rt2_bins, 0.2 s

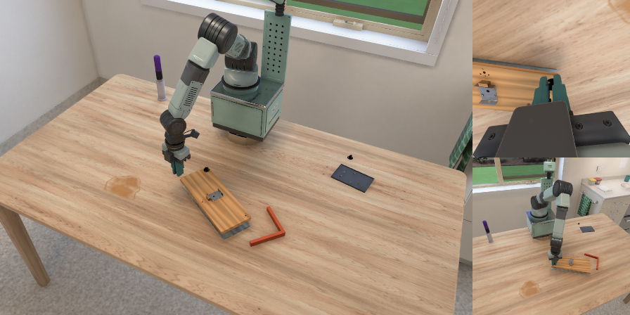R 458 -66 110, 1 0 -100, -20 -98 0, 10. Camera 1369 608 1160, -68 -32 -66, -44 90 1

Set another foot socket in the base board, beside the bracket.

0 140 157 133 128 128 77 240
